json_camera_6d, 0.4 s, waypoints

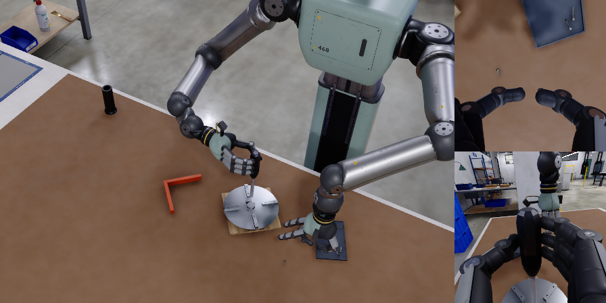R 77 30 1669, 81 46 -35, -58 57 -59, 23, tips 0 -21 145, 23 20 146, 0 19 146, -23 19 147. L 256 279 1625, -5 68 74, 88 37 -28, 12, tips 0 15 129, 23 -102 129, 0 -14 131, -23 -99 133. Base. Camera 1477, 2 -68 -73
{"right": {"position": [0.077, 0.030, 1.669], "rotation": [0.072, -0.679, -0.731, -0.578, 0.568, -0.585], "gripper": 0.023, "thumb": [0.000, -0.021, 0.145], "index": [0.023, 0.020, 0.146], "middle": [0.000, 0.019, 0.146], "ring": [-0.023, 0.019, 0.147]}, "left": {"position": [0.256, 0.279, 1.625], "rotation": [0.463, -0.638, 0.615, 0.885, 0.369, -0.284], "gripper": 0.012, "thumb": [0.000, 0.015, 0.129], "index": [0.023, -0.102, 0.129], "middle": [0.000, -0.014, 0.131], "ring": [-0.023, -0.099, 0.133]}, "base": [0.000, 0.000, 0.000]}

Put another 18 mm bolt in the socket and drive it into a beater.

{"right": {"position": [0.077, 0.030, 1.669], "rotation": [0.072, -0.684, -0.726, -0.579, 0.564, -0.589], "gripper": 0.008, "thumb": [0.000, 0.005, 0.134], "index": [0.023, 0.004, 0.140], "middle": [0.000, 0.006, 0.141], "ring": [-0.023, 0.005, 0.142]}, "left": {"position": [0.186, 0.283, 1.645], "rotation": [0.420, -0.652, 0.632, 0.906, 0.344, -0.248], "gripper": 0.012, "thumb": [0.000, 0.016, 0.130], "index": [0.023, -0.102, 0.129], "middle": [0.000, -0.014, 0.131], "ring": [-0.023, -0.103, 0.129]}, "base": [0.000, 0.000, 0.000]}
